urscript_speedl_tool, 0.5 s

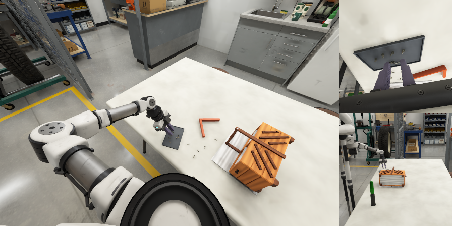R 8 630 407, 51 84 -17, 32 0 95, 22. Base. Head 5 49. Camera 672, 0 76 65, 100 0 0

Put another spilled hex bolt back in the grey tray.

speedl(in_tool([-0.161, 0.031, 0.033, 0.11, 0.15, 0.18]), a=5)
rq_move(204)
set_base([0.000, 0.000, 0.000])
set_head([0.00, 0.00])
